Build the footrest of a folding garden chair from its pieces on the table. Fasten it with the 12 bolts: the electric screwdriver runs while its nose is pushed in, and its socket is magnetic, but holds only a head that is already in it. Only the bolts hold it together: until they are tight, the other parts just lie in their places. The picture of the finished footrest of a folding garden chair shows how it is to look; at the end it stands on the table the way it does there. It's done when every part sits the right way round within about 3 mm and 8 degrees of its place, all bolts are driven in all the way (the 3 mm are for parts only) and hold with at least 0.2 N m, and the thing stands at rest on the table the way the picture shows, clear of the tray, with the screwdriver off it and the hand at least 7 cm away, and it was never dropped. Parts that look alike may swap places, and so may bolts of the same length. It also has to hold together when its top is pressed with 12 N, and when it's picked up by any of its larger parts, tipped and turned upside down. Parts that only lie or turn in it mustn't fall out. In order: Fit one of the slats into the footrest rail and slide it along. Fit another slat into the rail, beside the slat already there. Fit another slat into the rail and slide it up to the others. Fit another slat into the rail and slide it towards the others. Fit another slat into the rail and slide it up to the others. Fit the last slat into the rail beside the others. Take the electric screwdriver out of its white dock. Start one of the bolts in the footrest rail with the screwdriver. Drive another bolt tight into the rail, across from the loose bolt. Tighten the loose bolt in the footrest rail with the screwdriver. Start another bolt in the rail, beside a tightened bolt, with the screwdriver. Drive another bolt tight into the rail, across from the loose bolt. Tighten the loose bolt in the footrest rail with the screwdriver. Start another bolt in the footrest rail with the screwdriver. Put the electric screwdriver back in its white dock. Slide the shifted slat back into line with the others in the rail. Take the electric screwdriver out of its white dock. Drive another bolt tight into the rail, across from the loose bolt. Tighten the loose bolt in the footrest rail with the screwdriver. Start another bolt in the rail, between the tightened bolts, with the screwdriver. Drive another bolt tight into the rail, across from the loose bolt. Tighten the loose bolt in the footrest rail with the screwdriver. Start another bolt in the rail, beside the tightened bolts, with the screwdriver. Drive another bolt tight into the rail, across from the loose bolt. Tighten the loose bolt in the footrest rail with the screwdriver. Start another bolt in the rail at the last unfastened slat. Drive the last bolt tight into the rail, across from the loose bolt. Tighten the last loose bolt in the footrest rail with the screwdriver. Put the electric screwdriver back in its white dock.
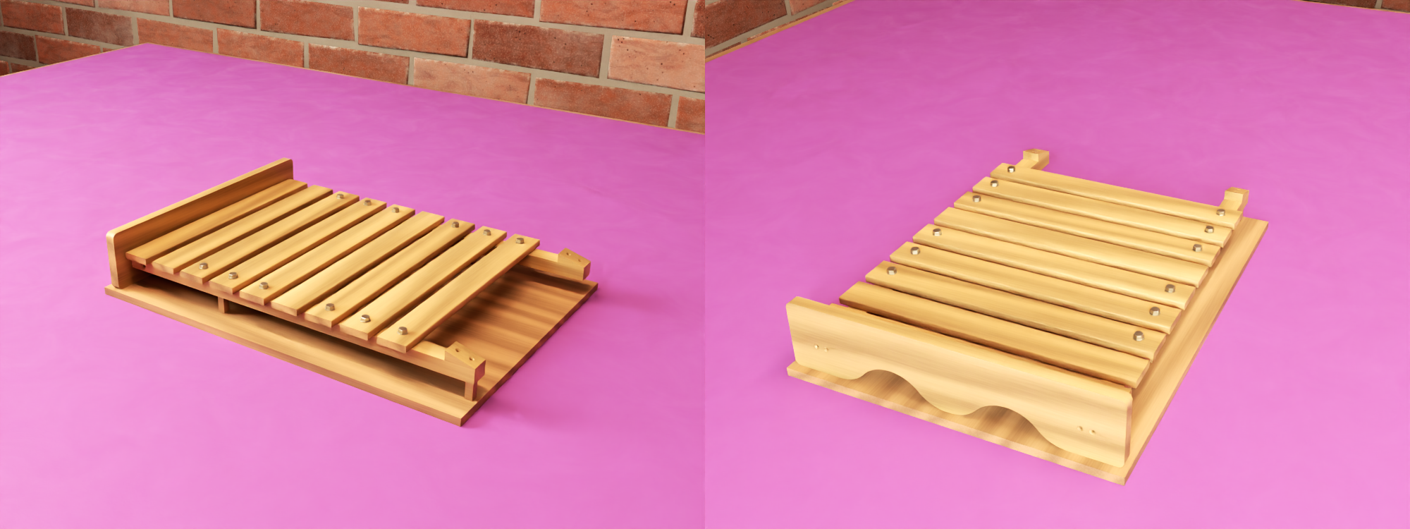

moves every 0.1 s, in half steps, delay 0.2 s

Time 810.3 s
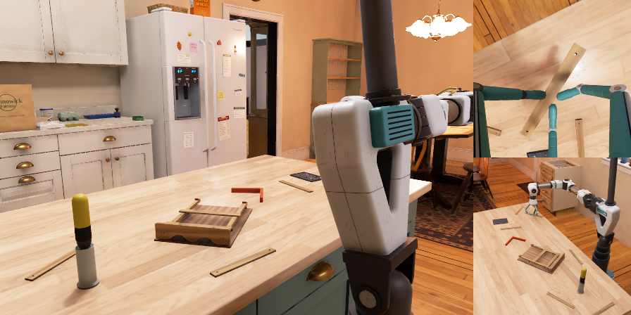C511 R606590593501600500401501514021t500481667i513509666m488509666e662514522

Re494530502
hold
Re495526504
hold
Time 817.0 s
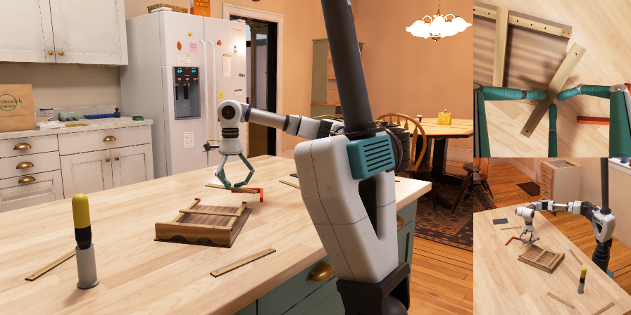C511 R491592562500600499547501588021t500481667i513509666m488509666e579538558

R464512489501476502500
hold
hold
hold
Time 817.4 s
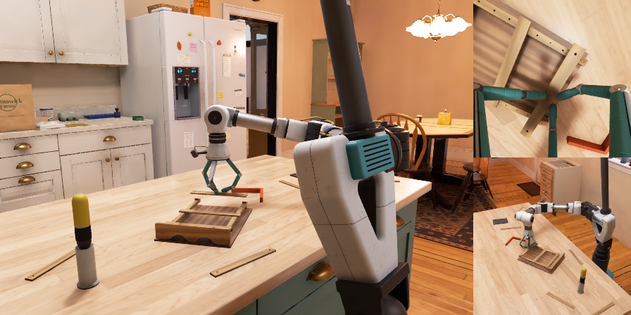C511 R481596559500600499526501597021t500481667i513509666m488509666e569539556

hold
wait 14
R500500497
R500514494500498500500
R500530494
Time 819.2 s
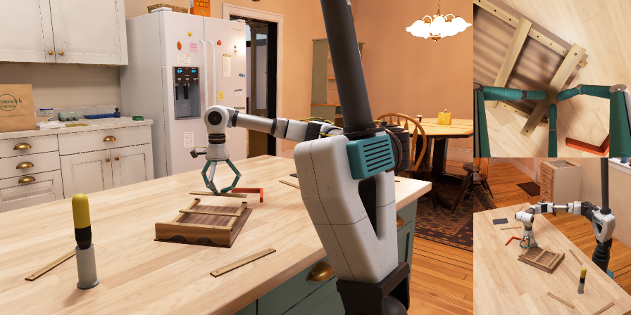C511 R481596559500600499525501597021t500481667i513509666m488509666e569539556

R500536494
R500532497500498500500
R500524497
R502518499
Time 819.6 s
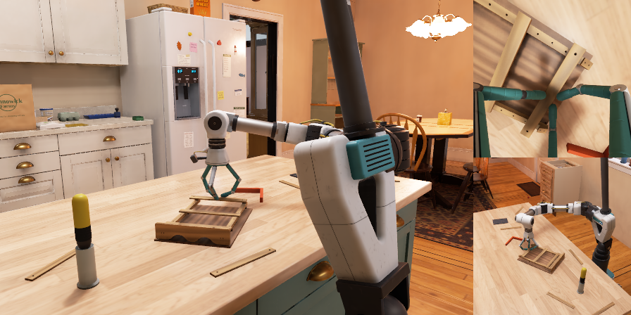C511 R481601559500600499524501597021t500481667i513509666m488509666e569542556

hold
hold
R500500497
hold
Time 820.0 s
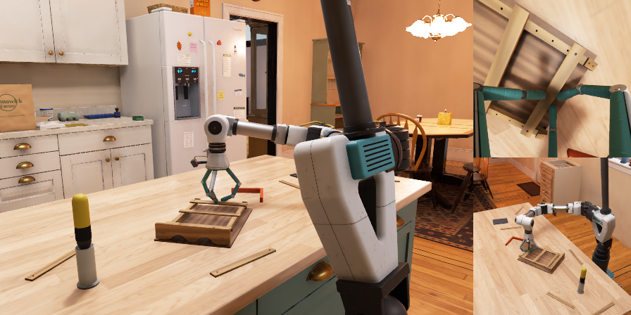C511 R481604559500600499524501597021t500481667i513509666m488509666e570543556

hold
hold
Rt500503499i500499499m501498499
Rt500501500i500499500m500499500
Rt500499500i501500500m499500500
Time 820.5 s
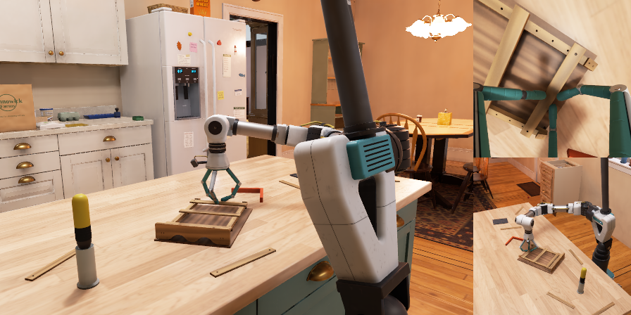C511 R481604559500600499524501597021t500481667i513509666m488509666e570543556

Rt500498500i501501500m499501500
Rt500497500i502501500m498501500
Rt500496501i503502500m497502500
Ri502501500m498501500
hold
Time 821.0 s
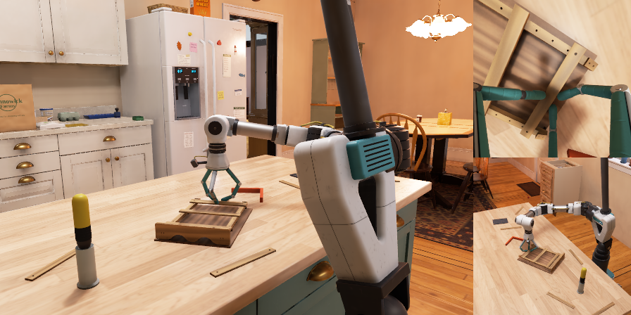C511 R481604559500600499524501597024t500479666i515510666m486510666e570543556

Rt500499500
Rt500501500i502501500m497501500
Ri503501501m497501501
Rm497500501
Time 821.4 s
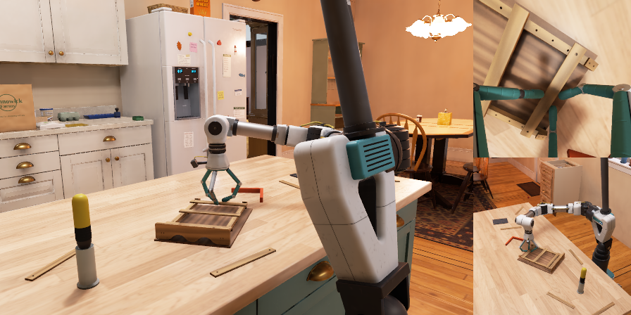C511 R481604559500600499524501597029t500477667i517511666m484511666e570543556

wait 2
Rm499500500
R500496497
R500488497
R500480497497500500500
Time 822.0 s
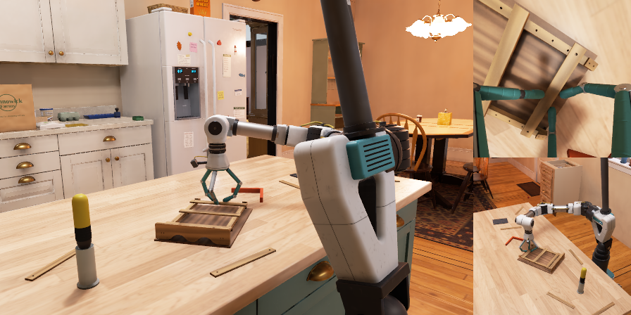C511 R481604559500600499524501597032t500478667i519512667m481511667e570543556

R500476497489500502500
R502480499478502506500
R503490500463502509500
R503498503448502513500
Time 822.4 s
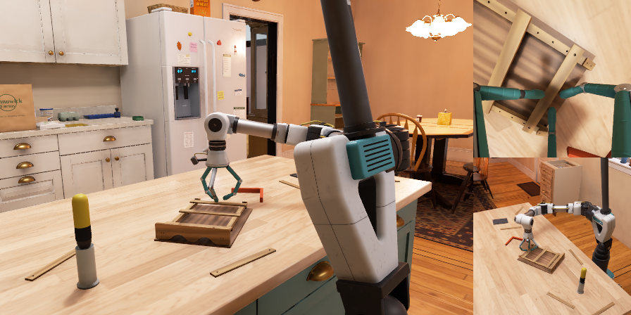C511 R481601558499600494524506597032t500478667i519512667m481511667e570542556

R503504503439500515500
R503508503436500518500
R501510502439500515500
R501510502444500514500
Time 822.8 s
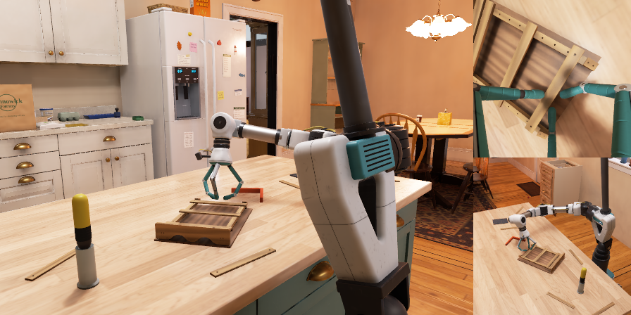C511 R481601557491592462523539589032t500478667i519512667m481511667e571549556

R500512500457500511500
R500514497472500508500
R500514494
R499514490496500501500
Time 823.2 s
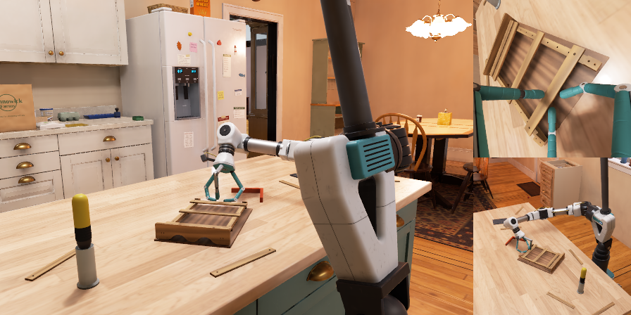C511 R481602556486579440519562576032t500478667i519512667m481511667e569554554

R498510486
R497506481i500499500
R496498480t500502499i497498499m503498499
R496494480t500504498i495496498m506497498
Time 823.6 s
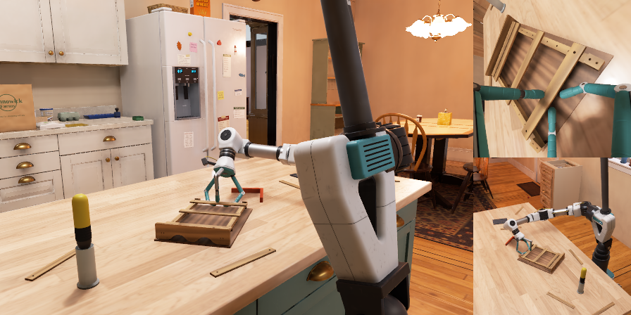C511 R481605554485576437519565574032t500478667i519512667m481511667e569557554

R497488487t500506498i493496497m507496497
R498484491i496497498m504498498
R499480498t500505499i495497499m505497499
R500482500t500503500i498499500m503498500
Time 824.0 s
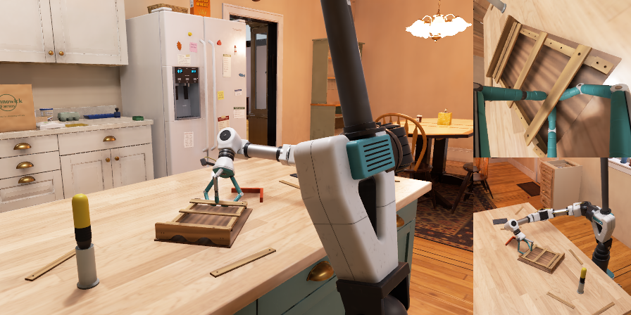C511 R480604552485576437519565574019t500483665i513507665m487508665e569557554

R500488503t500504499i496498499m504498499
R501496504t500504499i496498499m504498499
Rt500504499i496498499m504498499
Rt500504500i497498500m503498500
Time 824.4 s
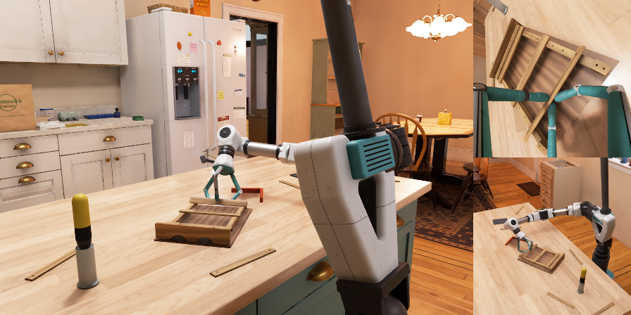C511 R480602553485576437519565574008t500488664i508505664m492505664e568556554

Ri497498500m503498500
Rt500504499i497497499m503497499
Rt500505499i497497499m503497499
hold
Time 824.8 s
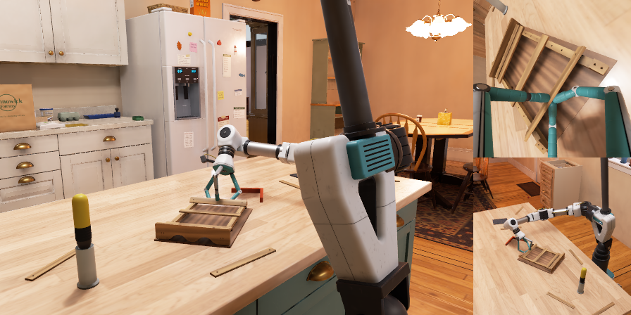C511 R480602553485576437519565574004t500490665i506504664m494504664e568556554

Rt500505498
R502492499i497496498m503496498
R502486499504500499500
R502482499520500496500
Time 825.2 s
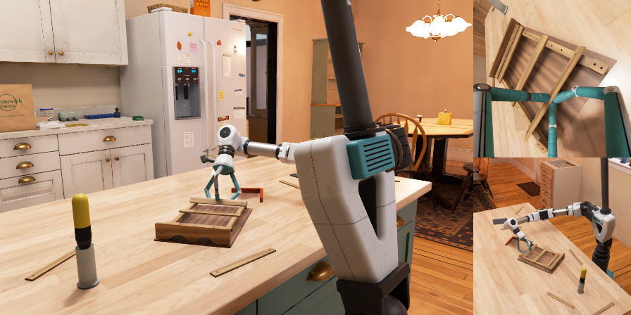C511 R480602553485576437519565574003t500490665i506505665m494505665e568556554

R502480499535500491500
R502482499551500488500
R500486500559500486500
R500488500564500485500
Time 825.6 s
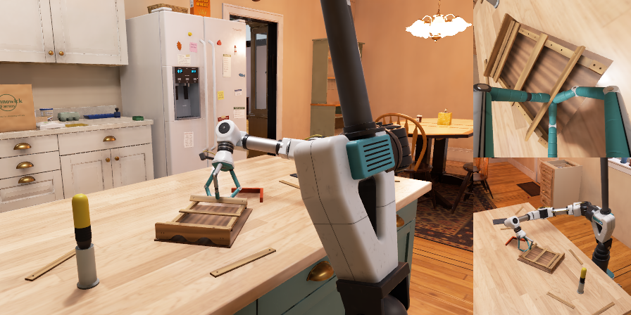C511 R480600554488586450521551583003t500490665i506504665m494505665e570551555

R502490499566500485500
R502492499566500485500
R502494499567500482500
R500496500567500482500
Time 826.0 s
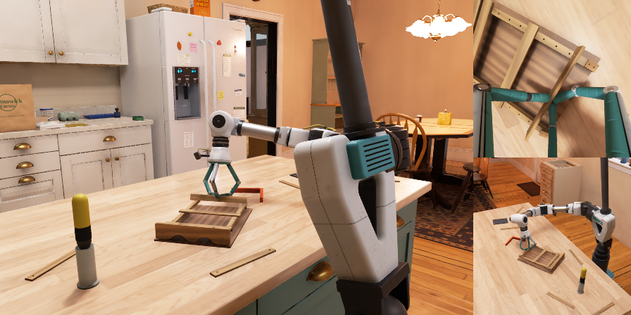C511 R481600557497599485524515596003t500490665i506504665m494504665e571543556

R500496500567500482500
R500496500564500485500e459460493
R500498500559500486500m503495498e458450491
R500500500546500489500
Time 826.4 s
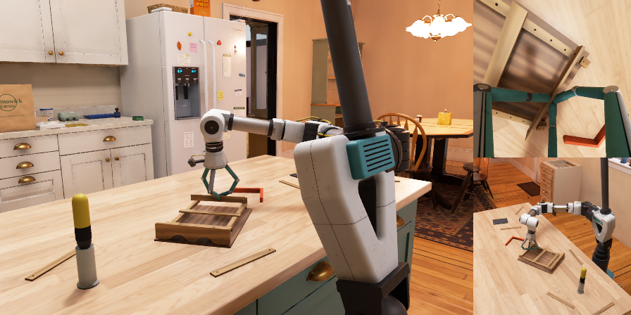C511 R482600560507597523524476594003t500490665i506504665m494504665e565537556

R500504500530500492500
R502508499516500497500i497496498
R502510499m502496498
R502508496t500502499i499499499m501498499
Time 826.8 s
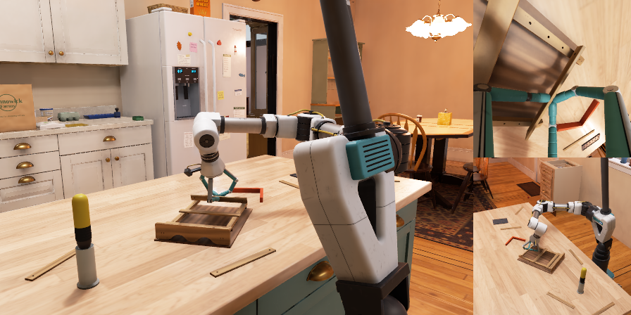C511 R482600562511590543522456587003t500490665i506504665m495504665e560532555

R500504494t500499500i501500500m500501500
R499502490i501501500m499501500
R498500489i501500500m499500500
R497498487i501500500m499500500e493492498
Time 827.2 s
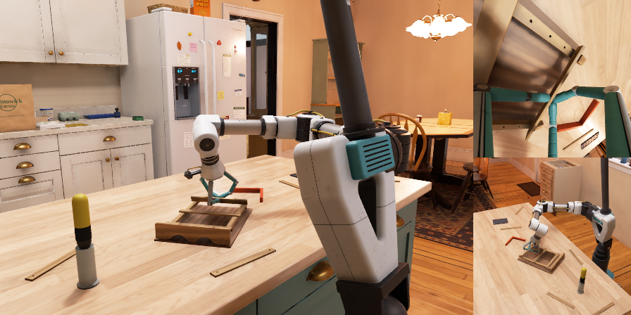C511 R482601562511589544522454586005t500489666i506505665m495505665e560532554

R498496486t500499500i502500500m498500500
R498492489t500492500i509504501m490504501e493484498
R498490489t500495501i505502501m493502501
R499488493493500501500t500493501i506503501m493504501
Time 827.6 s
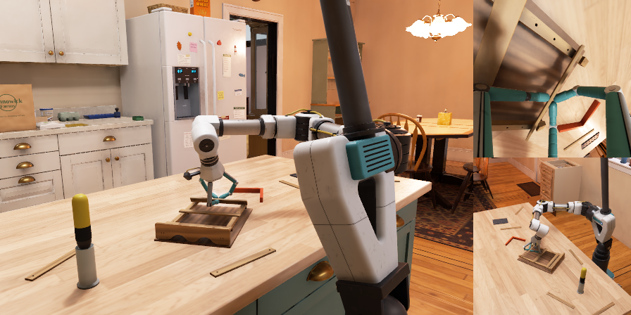C511 R482601560511589544522454586012t500486666i510506666m491506666e558531554

R499490496484500503500t500497501i503502501m497502501
R501490502470500508500t500495501i506503501m495503501
R502492506457500511500t500499501i503502501m497501501
R504492507446500515500t500497500i504502500m496502500
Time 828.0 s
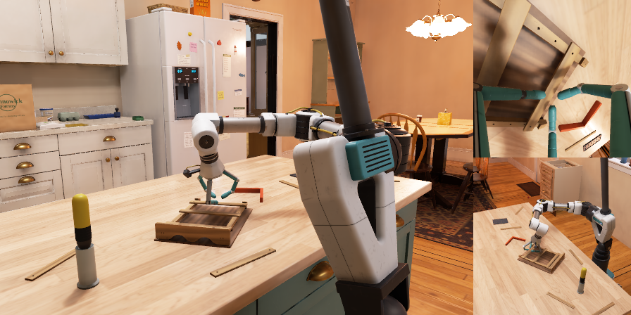C511 R482600559510591540522459588026t500480667i516509667m484510667e559530554

R502494509444500514500t500499500i502501500m498501500
R502496506452500512500t500498500i502501500m498501500
R501496504465500509500
R500496500481500506500
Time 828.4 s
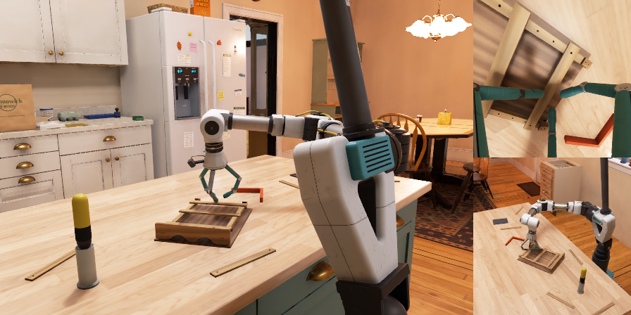C511 R482600559503600508524492597034t500477668i520512667m480512667e568534557

hold
hold
hold
hold
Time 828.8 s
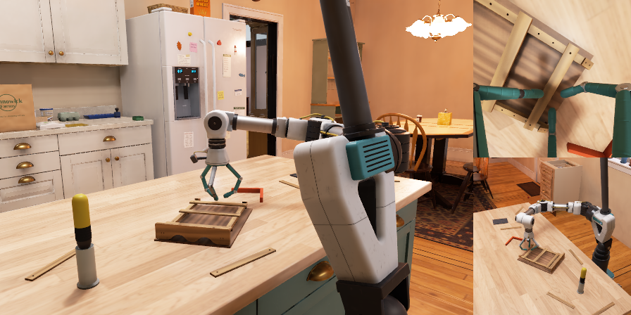C511 R481600558500600499524501597035t500476668i521512667m479512667e570536557

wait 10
R500502497498498501500
R500510494498496501500
R501516492500494500500
R499516493
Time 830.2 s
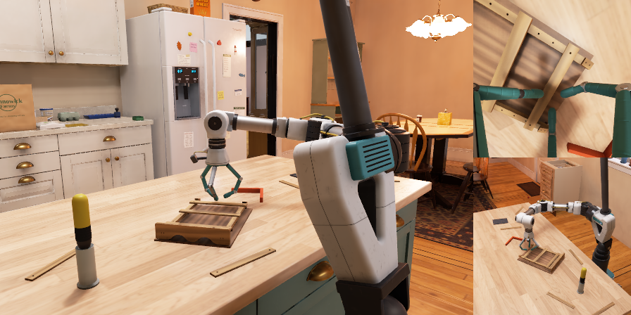C511 R481600558500600499524501597035t500476668i521512667m479512667e570536557

R498512494500496500500
R499510496
R500508497
R500504497
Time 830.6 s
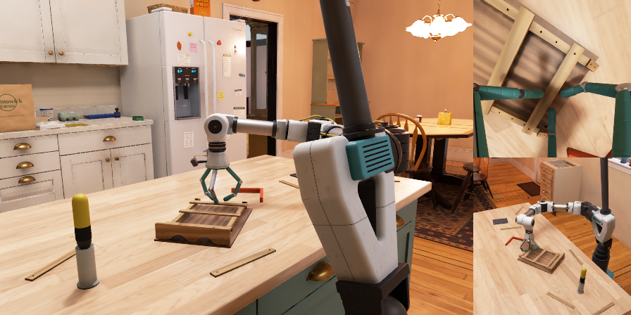C511 R481603558500600499522501598035t500476668i521512667m479512667e570537557

hold
hold
hold
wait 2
Rt500505500i496498500m504498500
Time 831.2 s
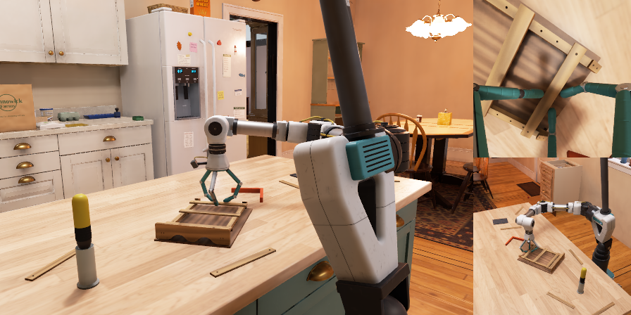C511 R481604557500600499521501598035t500476668i521512667m479512667e570538557

hold
Rt500505500i496498500m504498500
Rt500500499i496497500m504497500
Rt500503499i498498499m502498499
Rt500505498i496497498m504497498
